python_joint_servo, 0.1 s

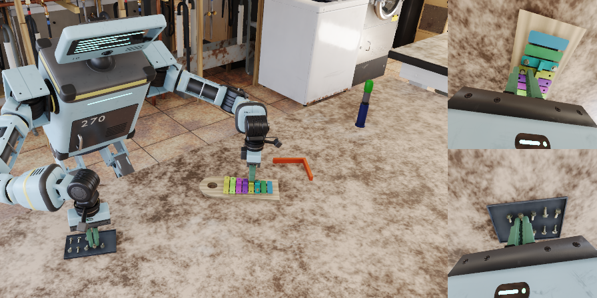R joints 95 43 -62 96 -109 100 65, 544 -258 20, 0 -1 -100, -32 -95 1, 4. L joints 97 44 -57 83 70 -101 80, 591 328 41, 0 -1 -100, 75 -66 0, 16. Torso joints 322. Base. Camera 1482 -536 915, -66 54 -53, 62 78 3
right.servo_j([1.655, 0.751, -1.084, 1.683, -1.907, 1.740, 1.142])
right.gripper.move(0.004)
left.servo_j([1.693, 0.762, -0.991, 1.442, 1.219, -1.771, 1.397])
left.gripper.move(0.016)
torso.move(0.322)
base.move(0.000, 0.000, 0.000)

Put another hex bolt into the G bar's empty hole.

right.servo_j([1.676, 0.748, -1.071, 1.692, -1.887, 1.762, 1.143])
right.gripper.move(0.000)
left.servo_j([1.714, 0.751, -0.981, 1.444, 1.234, -1.801, 1.400])
